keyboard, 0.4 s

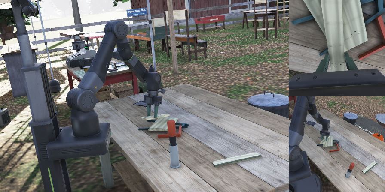R -26 646 1839, -14 98 -15, 74 0 -67, 44. Base. Camera 740, -3 27 96, 99 11 0

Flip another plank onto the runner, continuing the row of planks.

> a22 f19 w26 i6 q14 l4 x3
